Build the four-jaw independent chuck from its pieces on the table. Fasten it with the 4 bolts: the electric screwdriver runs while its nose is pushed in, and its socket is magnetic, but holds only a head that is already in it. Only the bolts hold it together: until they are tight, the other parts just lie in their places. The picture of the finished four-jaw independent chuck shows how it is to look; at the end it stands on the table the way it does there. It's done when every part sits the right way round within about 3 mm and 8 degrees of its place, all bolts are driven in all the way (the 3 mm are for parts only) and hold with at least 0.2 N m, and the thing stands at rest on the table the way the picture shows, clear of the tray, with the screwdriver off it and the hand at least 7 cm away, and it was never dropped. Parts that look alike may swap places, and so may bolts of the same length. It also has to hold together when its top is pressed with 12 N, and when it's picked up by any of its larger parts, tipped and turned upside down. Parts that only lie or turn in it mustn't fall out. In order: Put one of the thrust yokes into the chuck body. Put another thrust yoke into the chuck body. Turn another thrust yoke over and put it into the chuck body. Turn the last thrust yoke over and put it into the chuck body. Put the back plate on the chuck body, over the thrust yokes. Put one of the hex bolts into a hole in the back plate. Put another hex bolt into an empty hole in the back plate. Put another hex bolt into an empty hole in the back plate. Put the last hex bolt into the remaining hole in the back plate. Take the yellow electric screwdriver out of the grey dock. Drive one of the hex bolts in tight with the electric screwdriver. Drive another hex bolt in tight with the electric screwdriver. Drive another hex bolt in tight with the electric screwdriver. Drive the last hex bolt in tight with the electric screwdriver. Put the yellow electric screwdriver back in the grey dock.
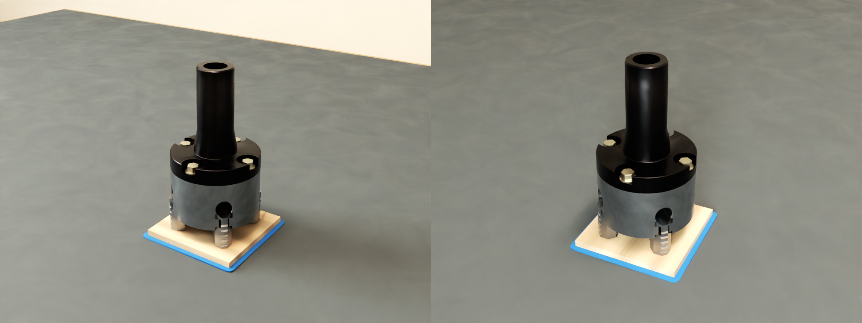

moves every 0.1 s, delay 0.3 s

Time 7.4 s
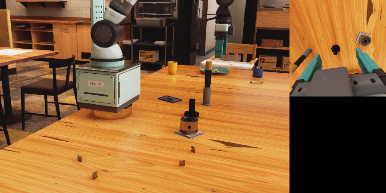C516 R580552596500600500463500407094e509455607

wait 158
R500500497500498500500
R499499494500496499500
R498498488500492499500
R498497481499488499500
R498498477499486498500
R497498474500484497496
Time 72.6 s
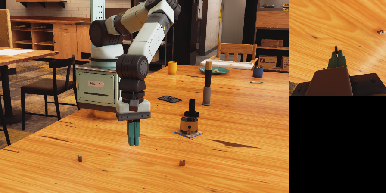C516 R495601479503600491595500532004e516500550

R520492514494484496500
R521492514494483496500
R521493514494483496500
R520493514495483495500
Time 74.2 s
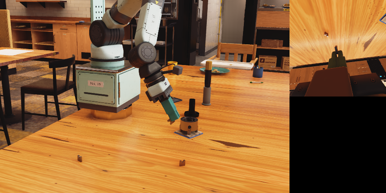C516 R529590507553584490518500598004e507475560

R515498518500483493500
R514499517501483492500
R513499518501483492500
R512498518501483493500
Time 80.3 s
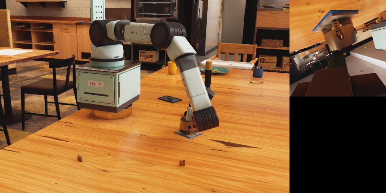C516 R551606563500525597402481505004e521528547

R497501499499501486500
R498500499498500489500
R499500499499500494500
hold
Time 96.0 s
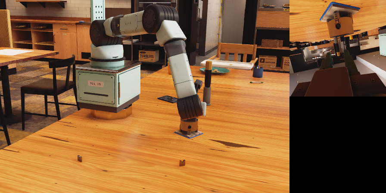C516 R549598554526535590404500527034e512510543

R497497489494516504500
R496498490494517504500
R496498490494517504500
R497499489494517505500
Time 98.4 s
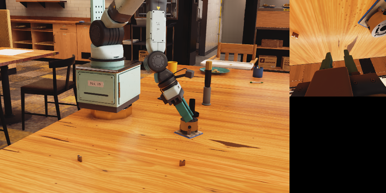C516 R541598525551585487526500597034e505472562

R497503490503517507500
R496503489503517506500
R497503490504517506500
R497503489505516506500
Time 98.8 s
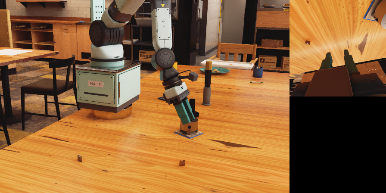C516 R539599520537591479549500587034e506471563

R497503488505516505500
R497502486504517505500
R497503489505517505500
R497504490506517504500
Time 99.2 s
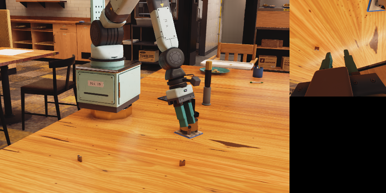C516 R538601515523595478570500572034e493474551

R497505490507516504500
R497504489507517504500
R497504489506517503500
R497505489506517502500
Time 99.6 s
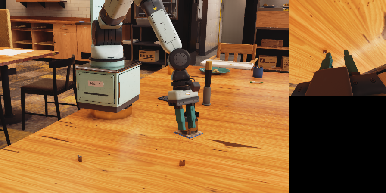C516 R537603511511598482586500551034e487480543

R497505488507517502500
R497505489507516502500
R496506489507517502500
R496506489507516501500
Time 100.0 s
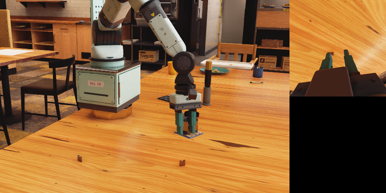C516 R535604506503599490596499527034e485486539

R497506488507517500500
R497507489507517500500
R497507489507517500500
R497507489507517499500
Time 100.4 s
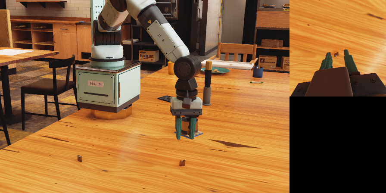C516 R534607501500600501600500502034e484493534

R497507489507517498500
R496508489507517498500
R497509488507517498500
R498510489506515497500
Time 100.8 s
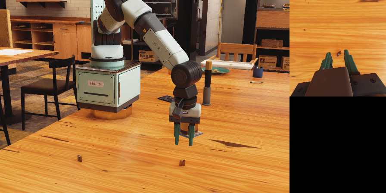C516 R533610496503599511597500476034e481501530

R497510490506515497500
R498510492505512497500
R499510494503509498500
R499509497
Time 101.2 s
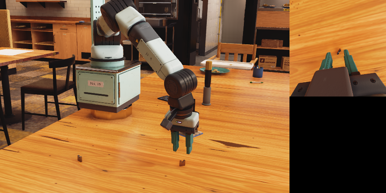C516 R531614491511597520588500453034e478510527

R499506499500502500500
hold
R500501500
hold
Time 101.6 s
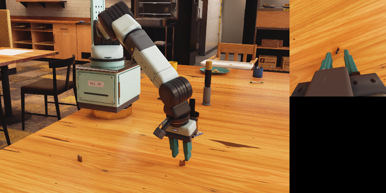C516 R531618489514597521584500446034e477514526

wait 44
R500500500501502499500
R500501500502505499503
R500501501502509499500
R500501501502512498494
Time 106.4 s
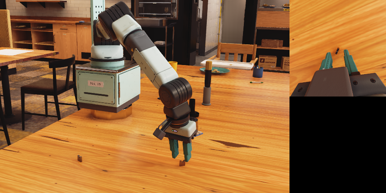C516 R531618490514597521584500445034e477514526

R499502501503514497500
R499502501503516497495
R499502501503516496500
R500502501503516496500
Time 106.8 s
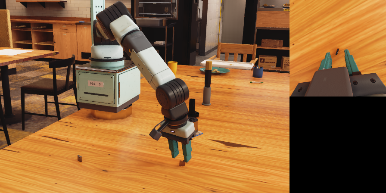C516 R531619490520595522575500434030e474514525

R499502501503516496500
R499502500502515496496
R500503500502514497500
R500504500501511497497
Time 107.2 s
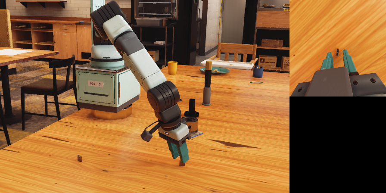C516 R531620490530593520556500417030e469513525

R500505500501508498500
R500506501501505499500
R500506500500502499500
R499505500
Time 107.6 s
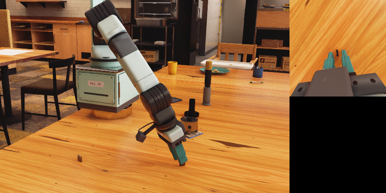C516 R530621490538591516540500408023e466513524

hold
R500501500500500500503
R500501500
R500501500500500500477
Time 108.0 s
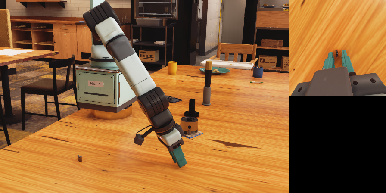C516 R530623490540590515537500407023e465514524

hold
hold
hold
hold
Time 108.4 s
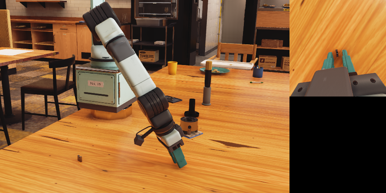C516 R530624490540590515536500407022e465515524

hold
hold
hold
hold
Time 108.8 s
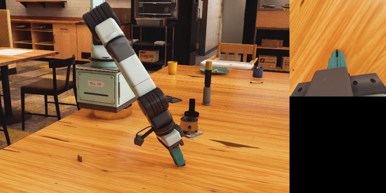C516 R530624490540590515537500407005e465515524

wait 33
R500498500
R500495501
R503490504499500502500
R506484509499500504500
R512479516498500507500
